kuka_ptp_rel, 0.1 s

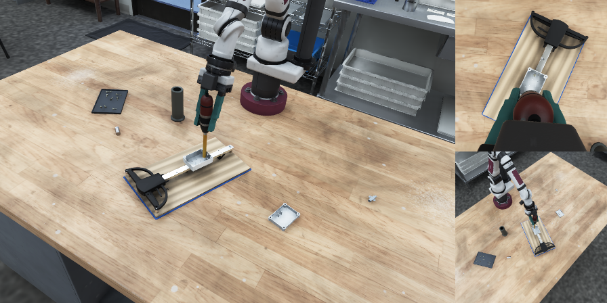R joints -1 17 120 -10 26 -1, 416 4 915, 35 -1 -94, -3 -100 0, 32. Camera 1030 378 1448, -68 -33 -66, -50 86 8

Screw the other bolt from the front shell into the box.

GRIP(0.6)
